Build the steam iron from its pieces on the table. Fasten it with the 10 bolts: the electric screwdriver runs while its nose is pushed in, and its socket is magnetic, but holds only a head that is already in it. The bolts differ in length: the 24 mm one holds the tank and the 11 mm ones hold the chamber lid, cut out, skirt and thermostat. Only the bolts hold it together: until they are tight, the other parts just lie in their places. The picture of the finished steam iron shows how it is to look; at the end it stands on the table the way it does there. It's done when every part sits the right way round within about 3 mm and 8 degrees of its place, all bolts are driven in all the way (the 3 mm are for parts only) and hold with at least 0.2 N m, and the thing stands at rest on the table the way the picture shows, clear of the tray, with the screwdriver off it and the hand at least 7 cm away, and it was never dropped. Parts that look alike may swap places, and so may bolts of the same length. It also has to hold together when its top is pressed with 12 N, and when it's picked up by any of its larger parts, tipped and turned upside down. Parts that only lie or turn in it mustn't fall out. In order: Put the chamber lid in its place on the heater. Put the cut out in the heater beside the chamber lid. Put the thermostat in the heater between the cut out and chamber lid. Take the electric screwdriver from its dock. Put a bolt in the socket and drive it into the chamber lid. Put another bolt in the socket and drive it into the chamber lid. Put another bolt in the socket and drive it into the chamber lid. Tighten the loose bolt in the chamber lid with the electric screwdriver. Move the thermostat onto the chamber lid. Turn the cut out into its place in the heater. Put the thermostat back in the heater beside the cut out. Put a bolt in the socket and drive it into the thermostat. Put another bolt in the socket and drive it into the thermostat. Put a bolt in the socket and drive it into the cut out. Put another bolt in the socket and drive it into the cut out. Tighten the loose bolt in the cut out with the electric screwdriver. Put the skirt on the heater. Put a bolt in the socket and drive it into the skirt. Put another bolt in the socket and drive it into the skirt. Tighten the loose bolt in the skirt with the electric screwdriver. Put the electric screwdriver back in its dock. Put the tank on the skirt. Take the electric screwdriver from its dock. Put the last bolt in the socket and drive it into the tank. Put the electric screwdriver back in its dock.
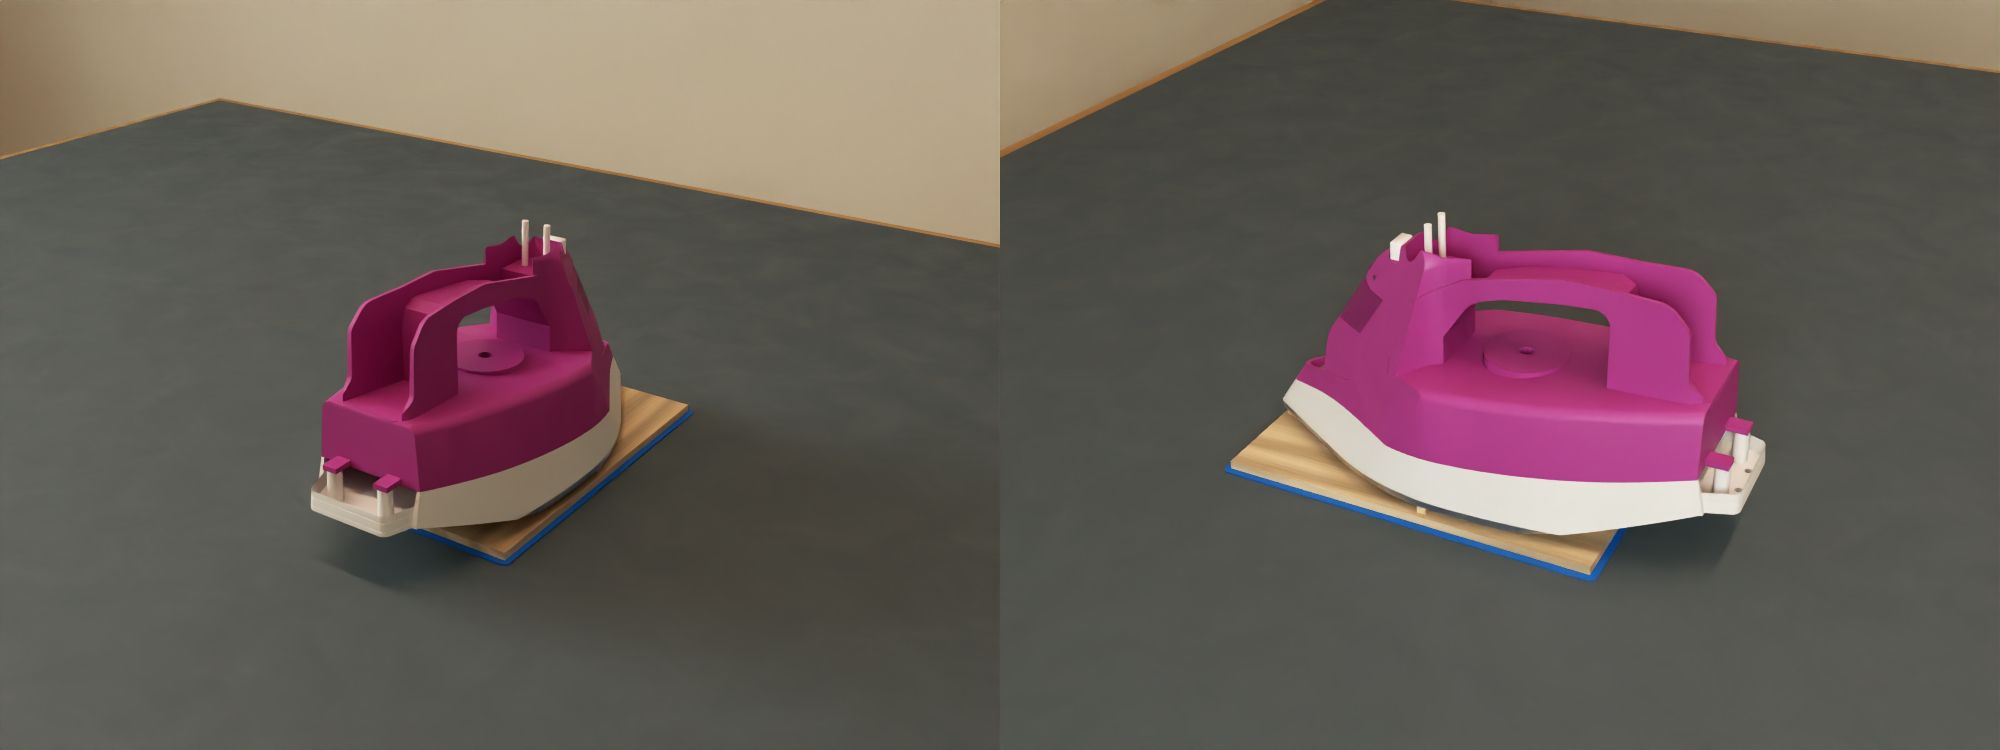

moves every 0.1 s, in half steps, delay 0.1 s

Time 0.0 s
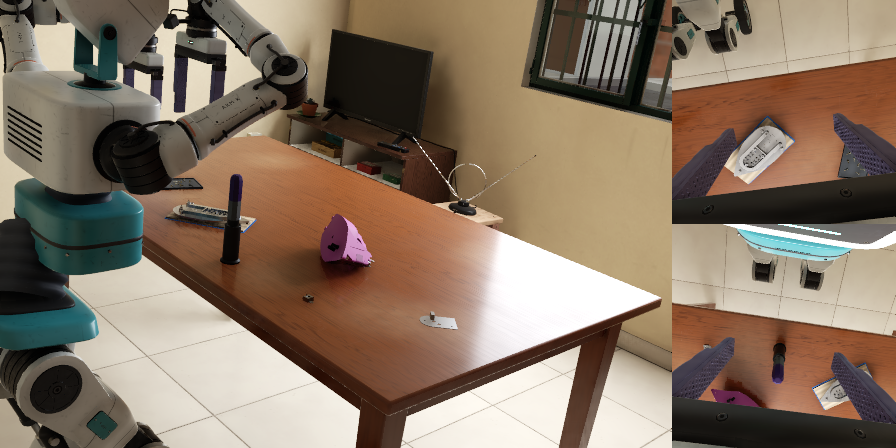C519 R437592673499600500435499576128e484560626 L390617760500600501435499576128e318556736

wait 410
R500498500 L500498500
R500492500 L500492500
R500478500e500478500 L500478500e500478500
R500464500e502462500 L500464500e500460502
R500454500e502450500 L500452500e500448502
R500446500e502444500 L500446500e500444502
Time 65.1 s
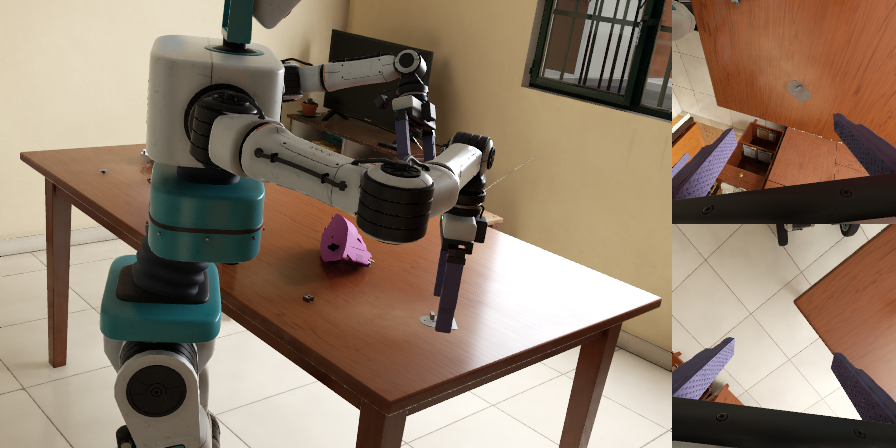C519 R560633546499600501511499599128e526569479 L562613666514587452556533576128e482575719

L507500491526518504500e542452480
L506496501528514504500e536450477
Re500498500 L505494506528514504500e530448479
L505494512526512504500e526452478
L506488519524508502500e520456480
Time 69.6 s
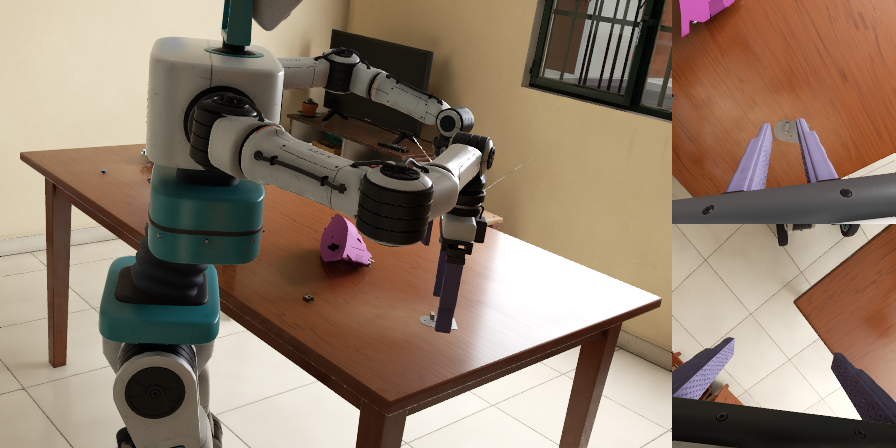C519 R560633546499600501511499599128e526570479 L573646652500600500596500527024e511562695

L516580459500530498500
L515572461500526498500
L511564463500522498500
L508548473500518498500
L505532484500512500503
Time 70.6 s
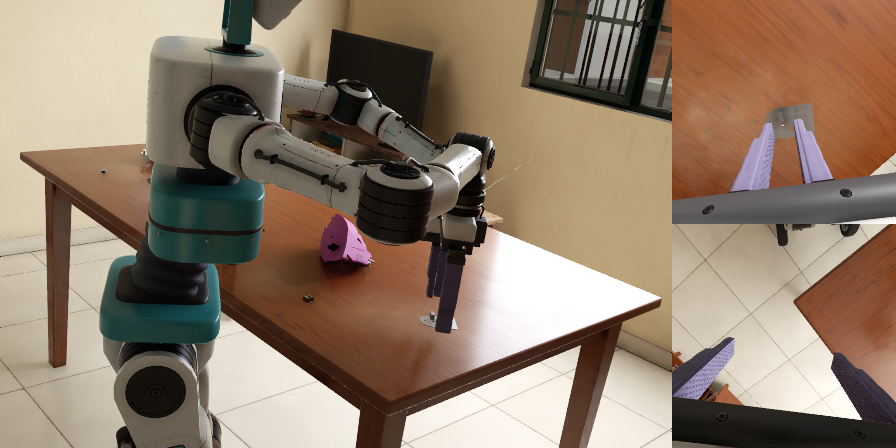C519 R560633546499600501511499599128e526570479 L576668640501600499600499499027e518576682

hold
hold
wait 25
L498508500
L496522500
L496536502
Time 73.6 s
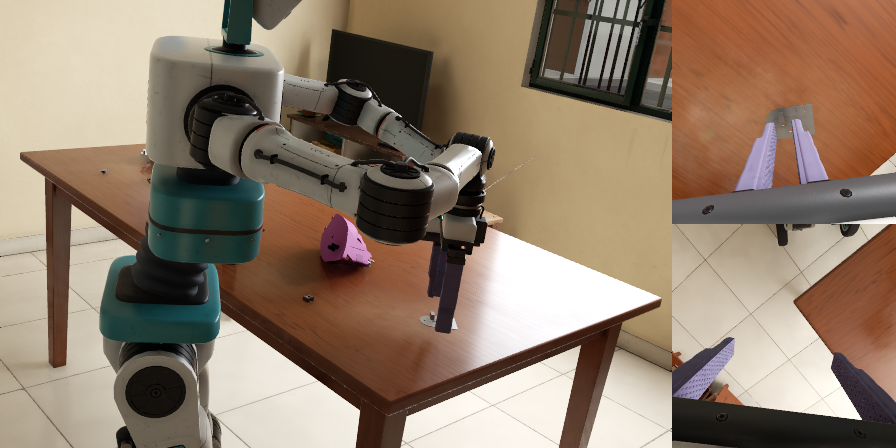C519 R560633546499600501511499599128e526570479 L576669640501600499600499499022e518577682

L498542502e503516490
L498540500
L498534500
L500526500500500500503
L500518500
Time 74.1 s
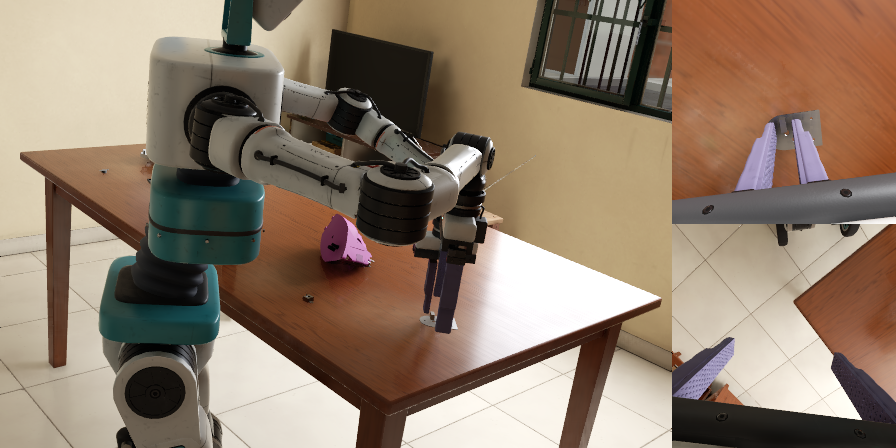C519 R560633546499600501511499599128e526570479 L575679640500600499600500499022e518581680

L500510500
L500504500500500500496
hold
hold
L500500500500500500485
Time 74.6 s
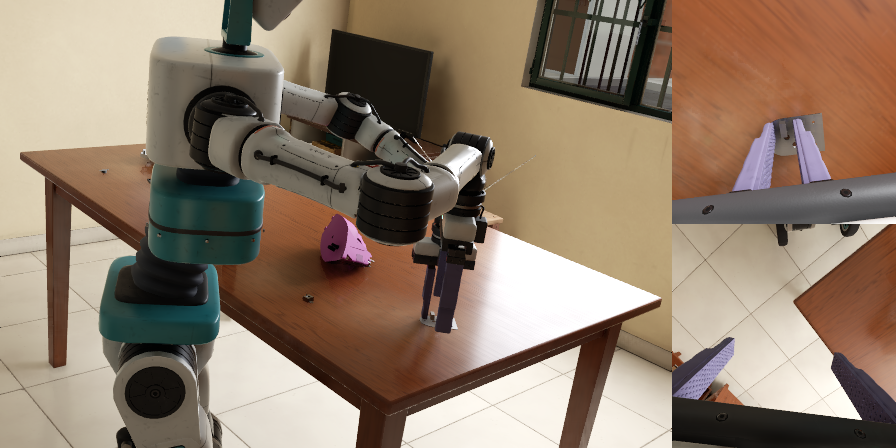C519 R560633546499600501511499599128e526570479 L575681641500600499600500499021e518583679

hold
hold
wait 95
R500496500 L500498500
R500488500 L500492500
R500474500502498500500 L500480500
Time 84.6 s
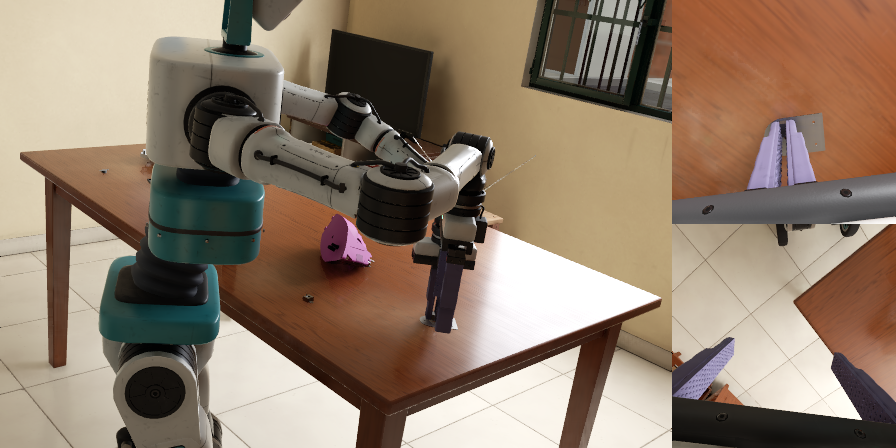C519 R560633546499600501511499599128e526570479 L575681641500600500600500499007e518583679

R500454500504498500500 L500466500
R498440498 L498452502500502498500
R500438496 L492436505502506496500
R502446498498500500500 L487424511505508494500e489448537
R502460500e507478509 L487418515505510492500
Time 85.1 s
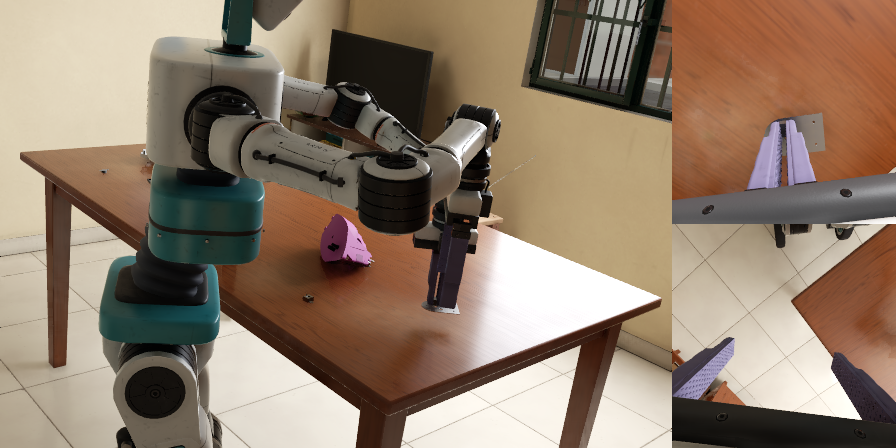C519 R560620545499600503510497599128e526566478 L575671641502600500600498497007e517577684

R502474502496502500500 L485416517505512492500
L485408517505514492500
L483410517505512492500
L487406511503510492500
L490408505502508496500
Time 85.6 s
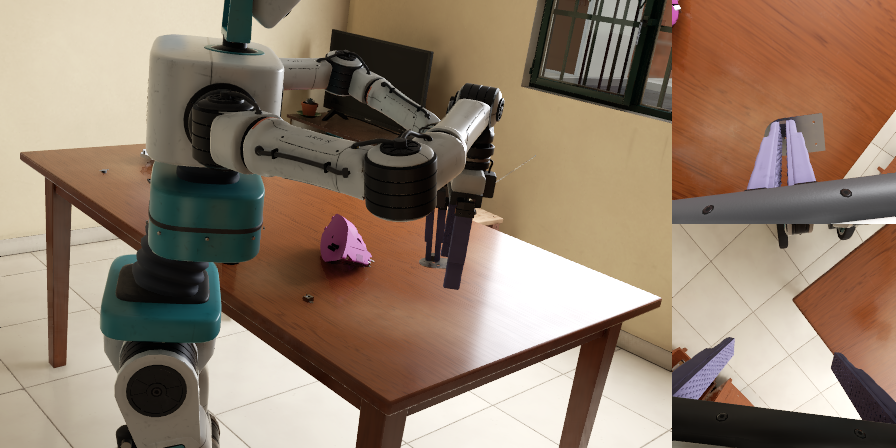C519 R560615546500600501511499599128e527562480 L571647645511599504598490485007e511561694

L494408501
L500408498500500502500
L506410495498496504500
L511412489497492506500e506460476
L515408485497488510500
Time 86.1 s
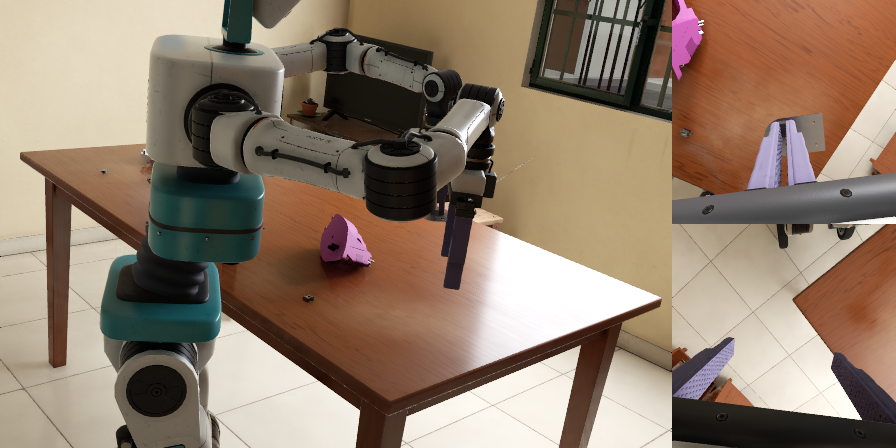C519 R560614546500600501511499599128e527562480 L570621646512599504598488483007e508551696

L519408484495486512500
L520420482495486512500
R500500500 L517438485495488510500
L511458489497494508500
L507474493497498506500e508484477
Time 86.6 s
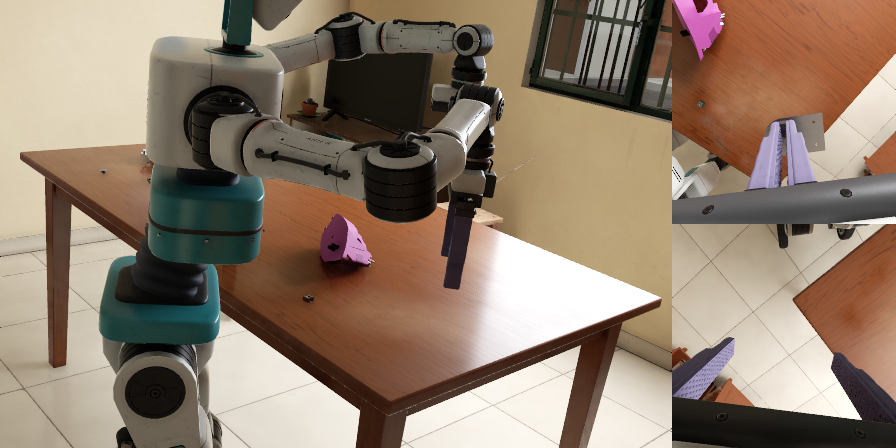C519 R560614546500600501511499599128e527563480 L574599641502600500600498495007e513542685

L504488496
hold
L500502500
hold
hold
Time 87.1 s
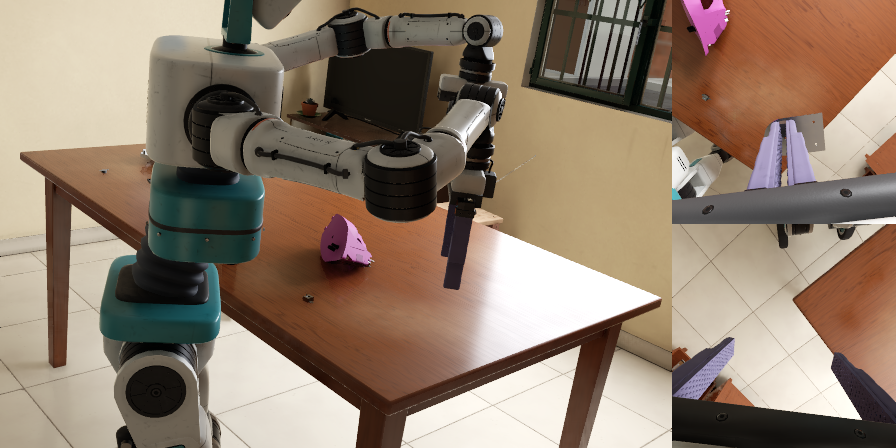C519 R560614546500600501511499599128e527563480 L575596640500600499600500496007e514540682

hold
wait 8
R500500498 L500500496 B499500495
R497500490500502500500 L505500488500502500500 B497500487
R492500477500506500500 L510500475500506500500 B494500477
R487500469502508500500 L511498465500508500500 B492500467
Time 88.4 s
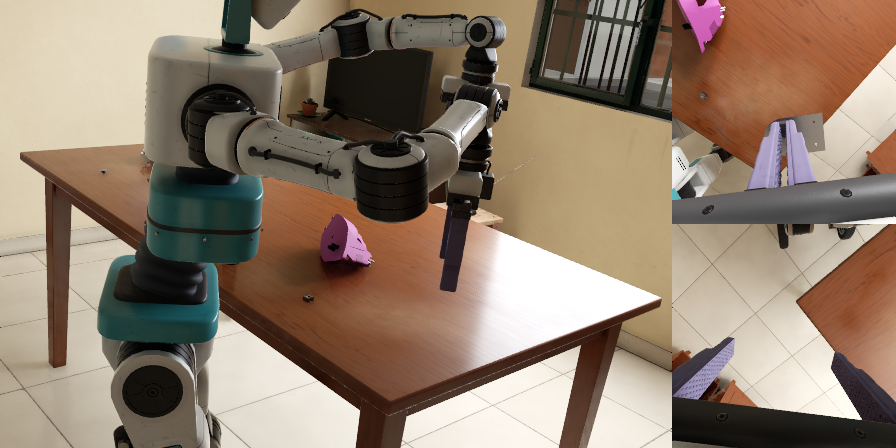C519 R558614541500600501514499599128e524563478 L577596635500600499600500492007e515540680

R485500467502508500500 L511498461502508500500 B489500459
R485500469500508500500 L509500463502508500500 B487501451
R484500473500508500500 L507500464500508498500 B486501444
R482500476500506500500 L505498466498506498500 B485501437
R484500477500506502500 L505498468500506500500 B483501431
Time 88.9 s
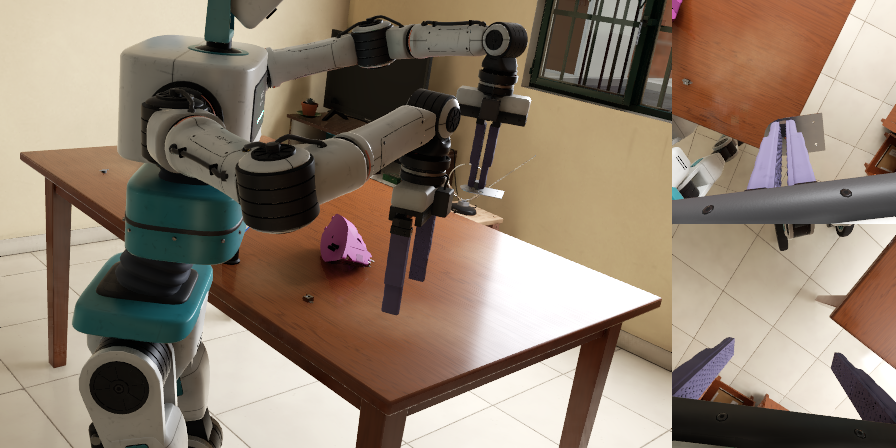C519 R536614514500600502539498592128e491563461 L577596600499600499594500467007e526541657

R484500479500506502500 L501500470500506500500 B482501427
R485498485500506500500 L498500474500506498500 B481501424
R487498489 L500500482 B480502421
R491500493500502500500 L497500486 B480502419
R492500497 L499500492498502500500 B480502420
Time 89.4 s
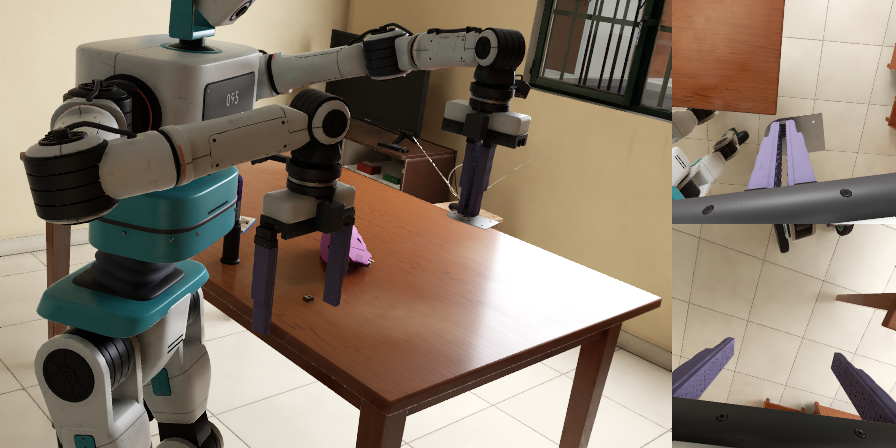C519 R496614487500600502567499574128e438564451 L564596555499600500579501438007e530542624

R496500500 L500500496 B481501421
R500500500 L502500502 B481501423
R506500503 L501498506500498500500 B482501426
R510500505500498502500 L505498510 B483501431
R515500507498496502500 L509500517498496500500e506492519 B484501437
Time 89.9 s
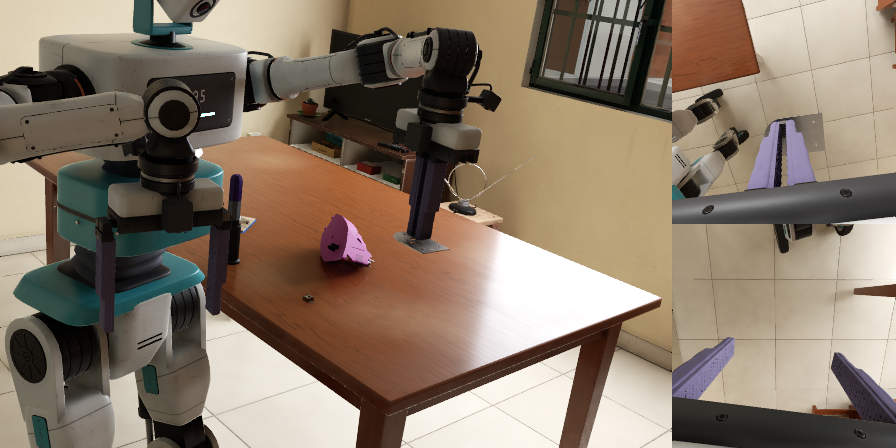C519 R454614477501600502586498551128e386564460 L539595522499600500557501418007e527542597

R520500506498496500500e520494498 L514502521498496500500 B486501444
R524498506500496500500 L516500523500494500500 B488501450
R526498506500494500500 L518498524500494500500 B490500458
R528502504500492500500 L520502526500494500500 B492500467
R532500505500492500500 L524500528500492500500 B494500476
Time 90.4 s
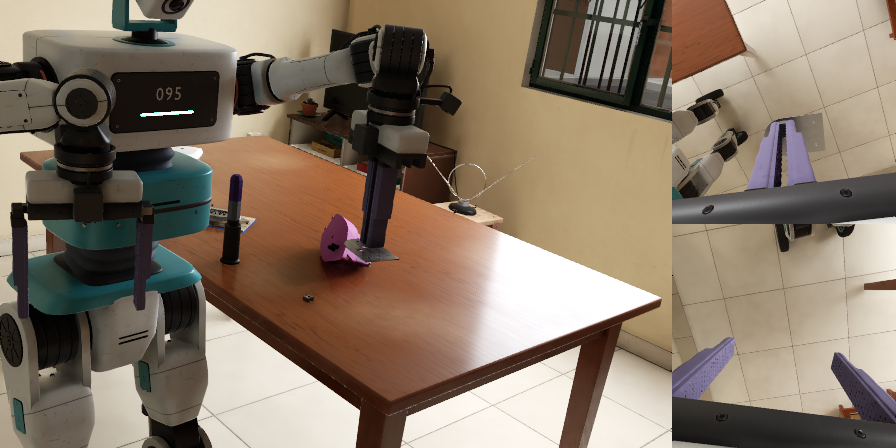C519 R432614478501600501592499539128e360563472 L522596510499600500545500410007e523540585

R536500507500492500500 L525500532500492500500 B496500485
R538500507500492500500 L527500532500492502500
R534500505500492500500 L523500530500492502500
R526500504500494500500 L518502524500494500500
R514500503 L511500515
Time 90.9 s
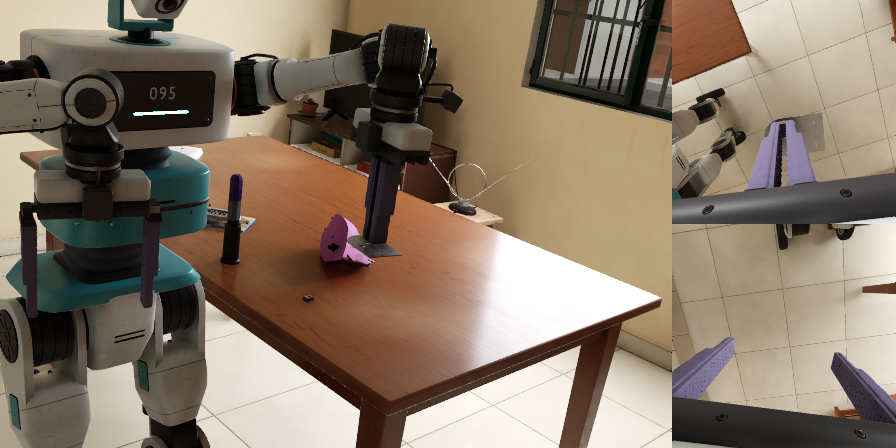C519 R436614480500600501591499542128e362563474 L525596516499600499548500412007e528540589

R506500501 L503498506502498500500
hold
hold
hold
hold
hold
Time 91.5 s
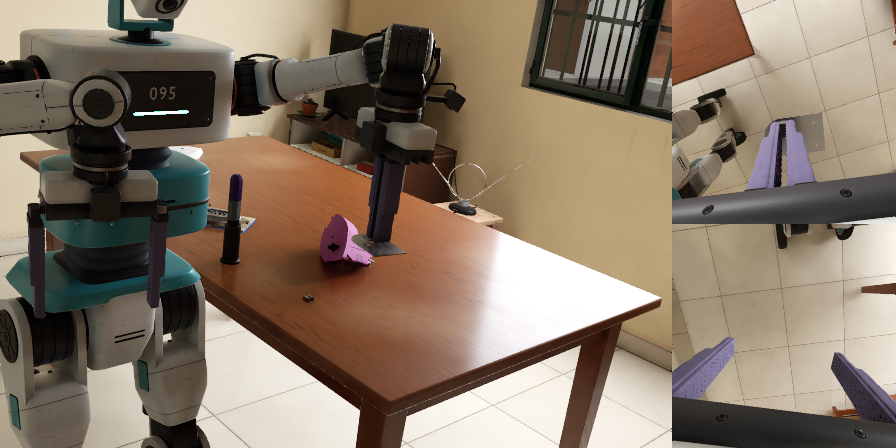C519 R437614480501600501591499542128e364563474 L526595517499600500549501413007e529540591

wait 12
B497500500
B491500500
B483500500
B475500500
B467500499
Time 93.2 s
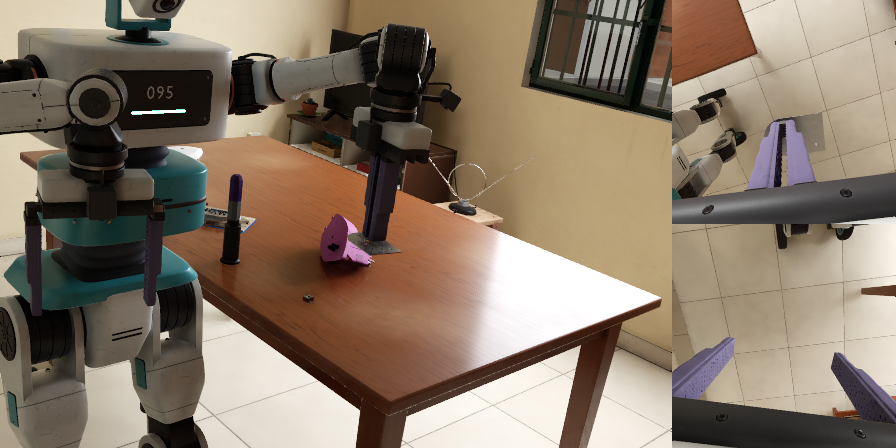C519 R435615482501600501591499542128e361563477 L523596519499600500549501413007e526541593

L498498500 B460500499
B453500499
B447500499
B442500499
L500500502 B438500500
